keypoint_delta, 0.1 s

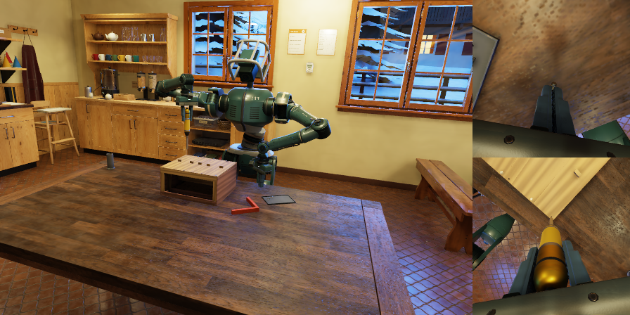R -259 253 1653, 0 100 0, -82 0 -58, 31. L 160 572 1535, 0 100 0, -50 0 86, 2. Base. Camera 1369, 1 27 96, 100 -5 0

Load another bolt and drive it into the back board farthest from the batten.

R508489492482500479532500514 L499484482485498508477500514 B500500500
